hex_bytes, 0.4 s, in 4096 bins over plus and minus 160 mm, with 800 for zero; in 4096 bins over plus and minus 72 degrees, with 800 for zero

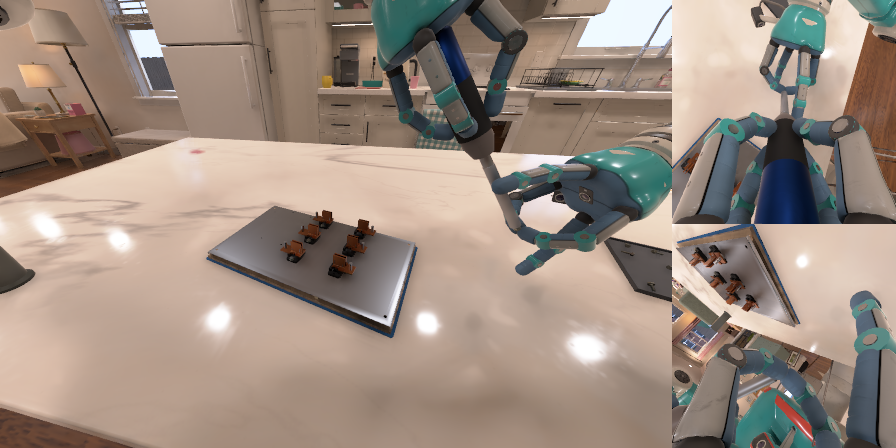R 207 154 209, -81 58 -10, 12 0 -99, 0, tips 0 -5 110, 75 0 122, 0 5 110, -76 0 122. L 125 36 234, 59 79 -17, 69 -60 -40, 23, tips 0 19 122, 18 0 122, 0 -18 122, -19 0 122. Base. Camera 262, 0 56 83, 100 0 0

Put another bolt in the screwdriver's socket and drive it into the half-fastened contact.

800800800800800800FFF8008008008008008008008008008008008007E380B80D800800800EE58008008008007F38008008008008007F3800800800800
